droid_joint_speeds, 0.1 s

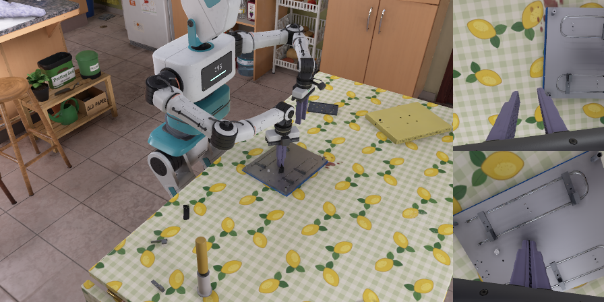R joints 76 6 -92 84 -104 85 120, 428 40 28, 0 1 -100, 67 75 1, 1. L joints 88 61 -90 117 88 -89 57, 400 263 118, 0 0 -100, 0 -100 0, 34. Torso joints 327. Base. Camera 1045 -1211 1153, -46 65 -61, 82 57 -2

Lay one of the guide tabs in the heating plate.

[0.00, 0.00, 0.00, 0.00, 0.00, 0.00, 0.00, 0.86, 0.00, 0.00, 0.00, 0.00, 0.00, 0.00, 0.00, 0.74, 0.000, 0.000, 0.000, 0.00]
